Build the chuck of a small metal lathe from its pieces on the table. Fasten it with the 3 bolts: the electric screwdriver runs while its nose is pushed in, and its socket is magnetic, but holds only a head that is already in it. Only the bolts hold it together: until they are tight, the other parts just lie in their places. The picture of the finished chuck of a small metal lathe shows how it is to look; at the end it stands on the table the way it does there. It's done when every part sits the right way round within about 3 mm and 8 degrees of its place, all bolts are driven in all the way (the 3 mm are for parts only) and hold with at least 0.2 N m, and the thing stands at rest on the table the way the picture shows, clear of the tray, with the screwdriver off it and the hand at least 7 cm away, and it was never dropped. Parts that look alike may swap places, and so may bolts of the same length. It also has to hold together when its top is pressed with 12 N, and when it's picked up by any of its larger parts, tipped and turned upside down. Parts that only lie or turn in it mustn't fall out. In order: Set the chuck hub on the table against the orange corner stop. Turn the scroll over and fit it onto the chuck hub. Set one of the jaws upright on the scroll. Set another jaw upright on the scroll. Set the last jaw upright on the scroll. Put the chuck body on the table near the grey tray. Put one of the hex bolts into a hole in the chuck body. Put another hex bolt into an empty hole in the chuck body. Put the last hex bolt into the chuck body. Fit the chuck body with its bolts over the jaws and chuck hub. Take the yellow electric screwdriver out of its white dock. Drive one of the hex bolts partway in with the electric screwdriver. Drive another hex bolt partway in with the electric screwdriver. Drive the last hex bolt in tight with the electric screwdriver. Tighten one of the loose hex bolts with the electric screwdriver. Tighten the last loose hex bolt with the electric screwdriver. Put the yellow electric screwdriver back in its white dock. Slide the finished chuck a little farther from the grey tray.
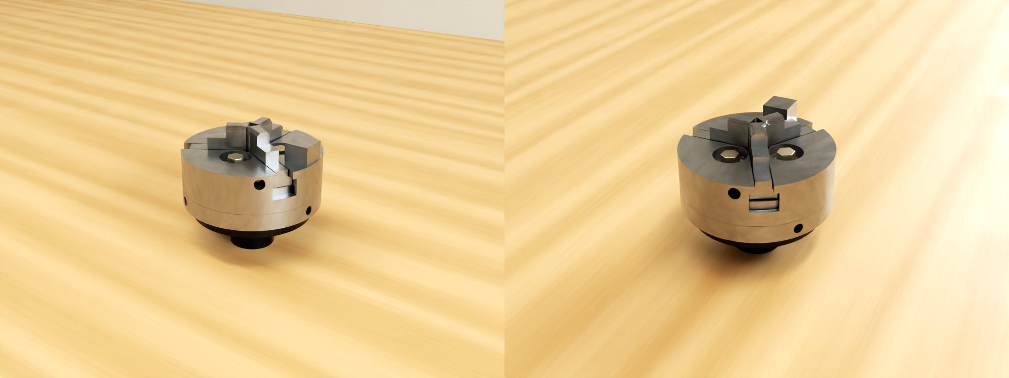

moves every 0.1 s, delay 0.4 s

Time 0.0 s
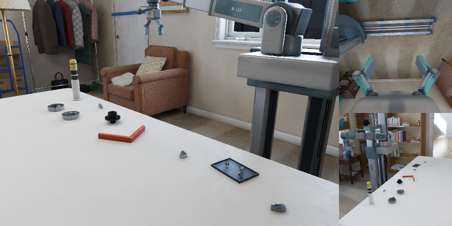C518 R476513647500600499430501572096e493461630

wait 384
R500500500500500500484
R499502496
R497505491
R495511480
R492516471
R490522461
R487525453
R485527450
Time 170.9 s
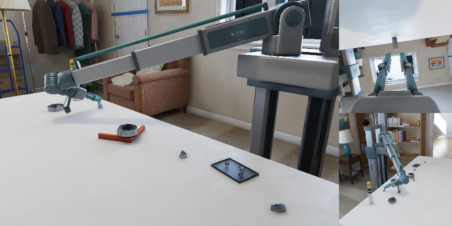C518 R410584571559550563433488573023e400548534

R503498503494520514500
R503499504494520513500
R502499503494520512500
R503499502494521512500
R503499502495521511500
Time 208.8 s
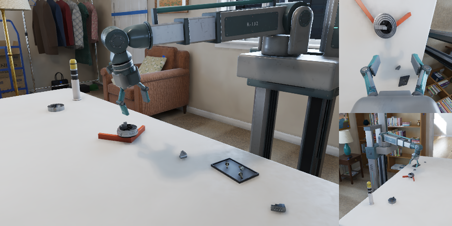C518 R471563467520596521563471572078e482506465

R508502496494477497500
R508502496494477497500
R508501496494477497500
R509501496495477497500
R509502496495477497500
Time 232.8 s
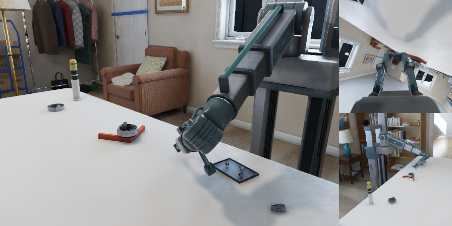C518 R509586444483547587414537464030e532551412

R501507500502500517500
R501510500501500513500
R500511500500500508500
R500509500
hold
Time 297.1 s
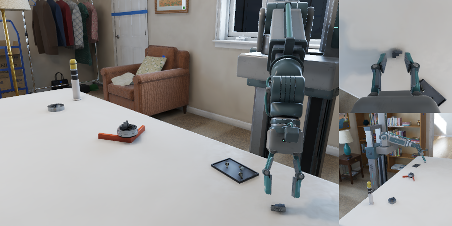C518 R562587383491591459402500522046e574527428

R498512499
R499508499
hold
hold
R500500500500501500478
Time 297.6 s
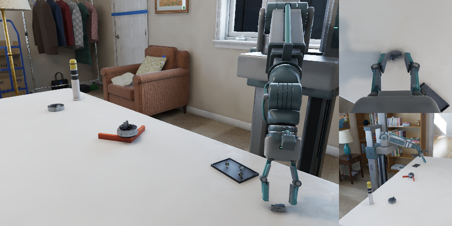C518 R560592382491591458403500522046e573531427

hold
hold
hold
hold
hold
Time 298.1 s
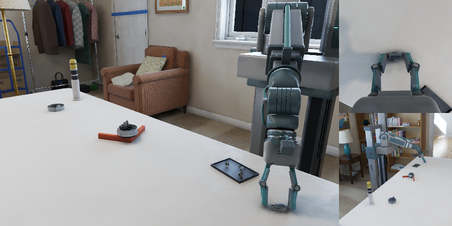C518 R560593382491590459403500523036e573532427

hold
R500500500500500500490
hold
hold
hold
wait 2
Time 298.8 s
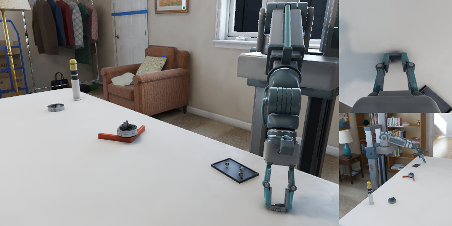C518 R560593382490590459403500523031e573532427

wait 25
R500499500
R500494500
R500488500501499500500
R500486500505495502500
R501488499509491504500
R501493498512487506500
R502496498514486508500
R501498499515485508500
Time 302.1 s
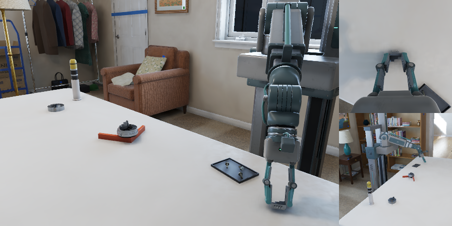C518 R560590382491591460402500522030e573530426

R502499500516486508500
R502500500517486508500
R502500500517486509500
R502500499517486509500
R502500499517486509500
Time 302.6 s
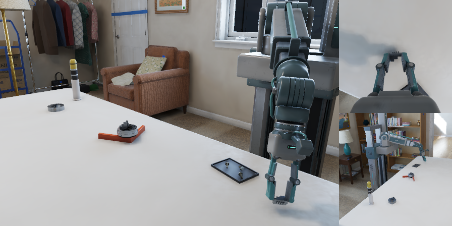C518 R561588382488596476401487501030e575526418

R502501499518487509500
R502501498518487509500
R502501498518488509500
R501500498518488509500
R501500498518488509500
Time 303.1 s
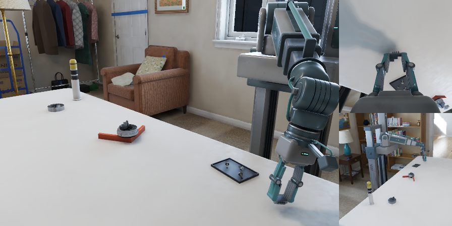C518 R562589382478597497405478476030e580526406

R501500498518488509500
R501501498519488509500
R501501499519489509500
R502500499519489510500
R502499499519490510500
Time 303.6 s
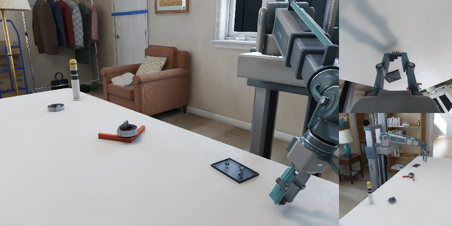C518 R562589381463591518416475452030e586530395

R502499498519491510500
R502499498519491510500
R502500498519492510500
R502499498519492511500
R502499497520493511500
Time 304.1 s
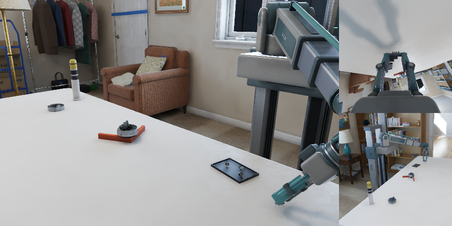C518 R563589381448579534427480435030e594536385

R501499497520494512500
R501500498519495512500
R502500497518495512500
R502501498517496510500
R501503497515497509500
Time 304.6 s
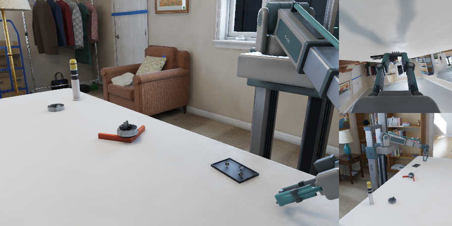C518 R563588380433558546437489423030e602547376

R500507498510498507500
R500511499506499505500
R500509500503499502500
hold
hold
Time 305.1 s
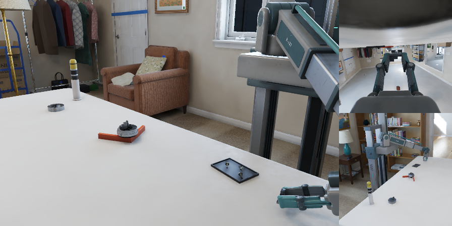C518 R564589379423536553443499418030e607559371

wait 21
R500501500
R500503500
R500505500
R500507500
R500506500
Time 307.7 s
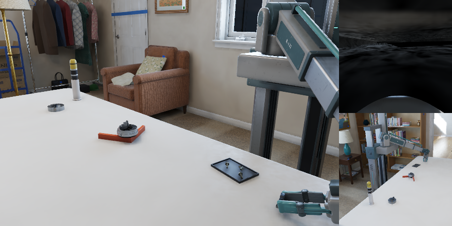C518 R564591379422533554443500418030e607562370

R500504500
hold
hold
hold
hold
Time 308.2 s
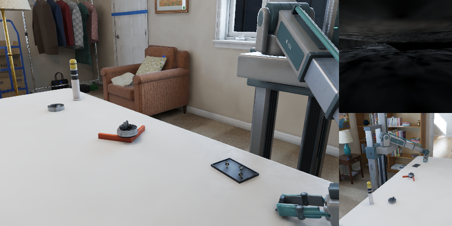C518 R564593379422533554443500418030e607564370

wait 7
R500501500500500500514
hold
hold
hold
hold
hold
R500499500
R502495499
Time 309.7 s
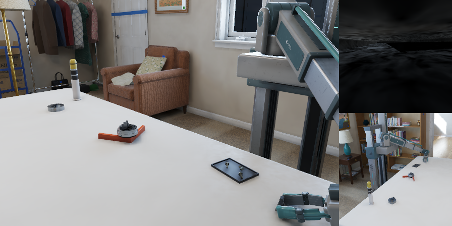C518 R564594379422533554443500418045e608565370

R504489497500500500478
R505482496
R505476497498501499500
R503467499494503498500
R501460501489506496500
R498463502485508496500
R497471503482510495500
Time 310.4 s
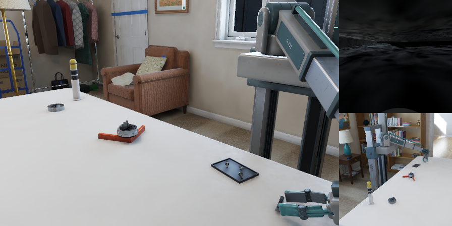C518 R565590378422533554443500418039e609560369

R497481503480511495500
R497487502480512495500
R497491502480513495500
R497494501481514495500
R498495501481514495500
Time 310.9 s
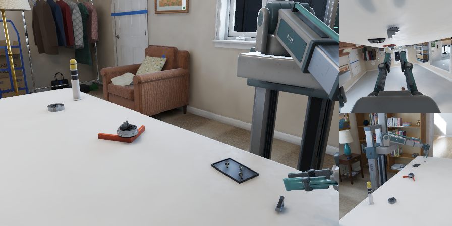C518 R565576379430547553435489425023e604540371

R498496501481514495500
R498496501481515495500
R499497501482515495500
R499497501482516495500
R499497501483516495500
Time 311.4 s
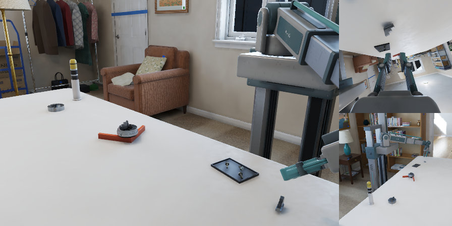C518 R564573379444567549421475444023e596528375

R499497501483517495500
R499498502484517495500
R499499502484517495500
R498500501484518494500
R497500500484518494500
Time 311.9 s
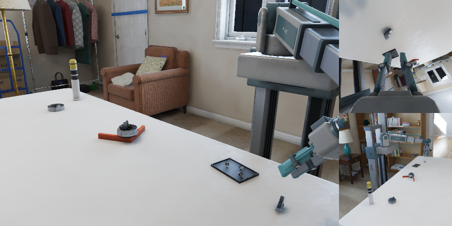C518 R564571379459582541409470471023e588519380

R497501500485518494500
R497502501486518494500
R497502502486519494500
R497503501486519494500
R497505501486519494500
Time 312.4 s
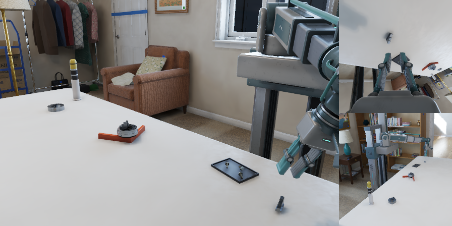C518 R563571379477593527403475505023e580514387

R498508500487519493500
R498512501487519493500
R498520500488518493500
R498528500490516494500
R498528500493512496500
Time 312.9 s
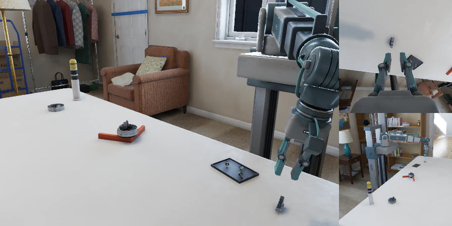C518 R562572380490598514407485532023e573513396

R498523500496508497500
R499513500
R500507500499501500500
hold
hold
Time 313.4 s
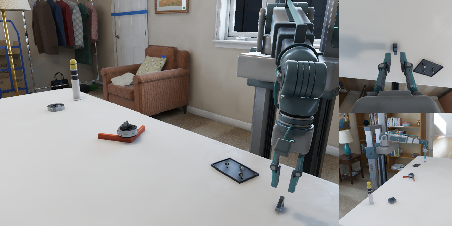C518 R561582379500600501416499554023e568520402

hold
hold
hold
hold
hold
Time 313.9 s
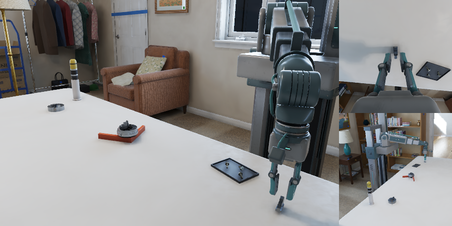C518 R561584380500600499417500556023e568522403

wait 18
R500502500
R501506501
R501511501
R501515501500501500500
R500516501
R500515501
R500511500
R500506500
hold
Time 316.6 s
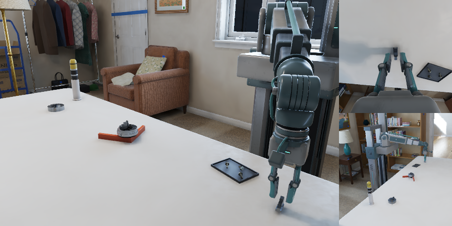C518 R561588380500600499417500556023e568525403

hold
R500500500500500499478
hold
hold
hold
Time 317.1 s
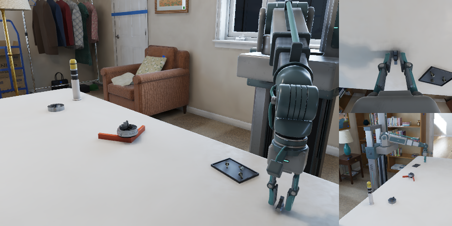C518 R561591380500600499417500557023e568528403

hold
hold
hold
hold
hold
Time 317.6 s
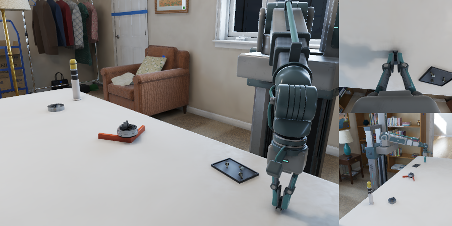C518 R561591380501600499418501557007e567528403

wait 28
R500498500
R500491501
R498485505500498500500
R490480512500494500500
R480479522500489500500
R468482533500483500500
R461486541500479501500
R456487546500476501500
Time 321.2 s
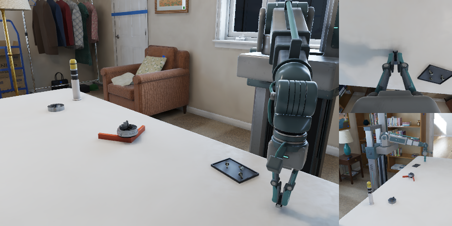C518 R560587381501600499416501555007e567524404

R455488548500476501500
R455489548500475500500
R455491547500475501500
R454492546500475501500
R453492544501476501500
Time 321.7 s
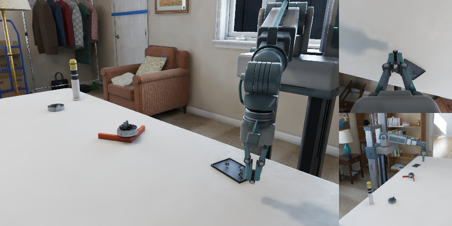C518 R543580400501600499403501525007e555518419

R454491543501476501500
R455490543501475501500
R456490544500475501500
R456491545500475500500
R456493546501475500500
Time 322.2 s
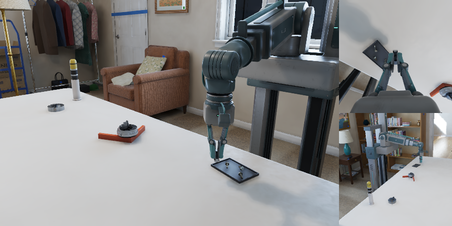C518 R524577419501600499401501490007e540515436

R456494548501475501500
R458496549501475501500
R459496549500476501500
R457497549500476501500
R455497548501475501500
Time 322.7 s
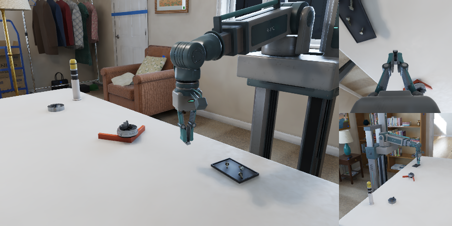C518 R507574436501600500409501458007e525512451

R454498548501475500500
R454498547501475500500
R455498546501476500500
R456498544501476501500
R459499541501477501500
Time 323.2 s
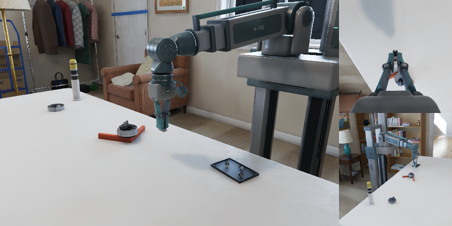C518 R489572457501600500430500429007e510511468

R464501535500480501500
R474503525500486500500
R484504515500492500500
hold
R497502502
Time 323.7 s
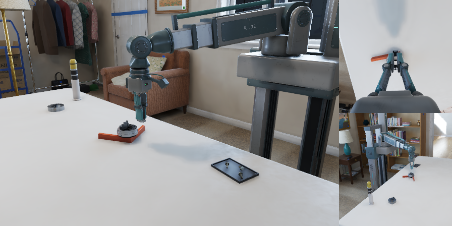C518 R471572475501600500457501410007e494511482

hold
hold
hold
hold
hold
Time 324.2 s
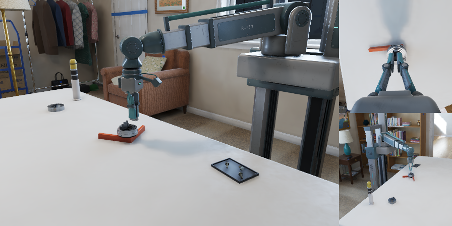C518 R466573479501600500464501407007e490512485

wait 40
R500502500
R499506499500500499500
R497511499499500498500
R496513499499500497500
R496513500499500497500
R497511500499500497500
R498508500
hold
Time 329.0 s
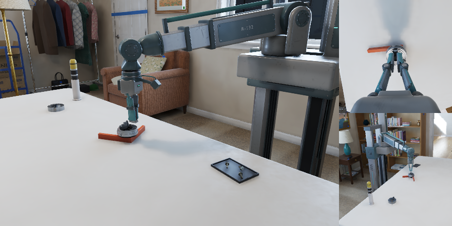C518 R466576479503600500464501407007e488515485

hold
hold
hold
hold
hold
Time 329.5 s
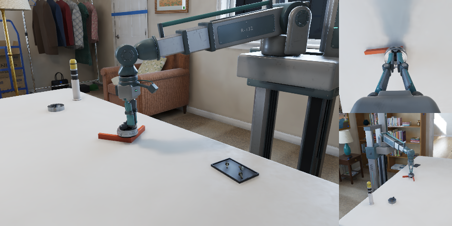C518 R465579479505600499464501407007e486517485

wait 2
R499501500
hold
R499501501500499500500
hold
R500501501
hold
R499500499
R499500499
hold
R500501500
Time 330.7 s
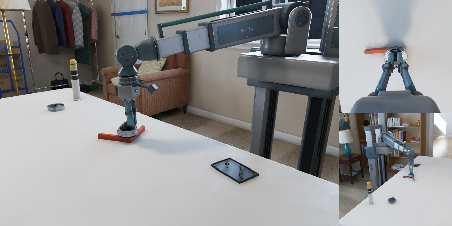C518 R464580479505600499464501407007e486518485

hold
R499501501
hold
R499500501501500501500
R500500500501500502500
R500501500501500503500
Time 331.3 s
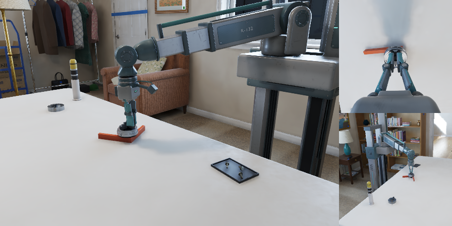C518 R464580479505600499464501407007e485518485

R500501500501500503500
R499500500501500503500
R499500500
R500500500
R500501500
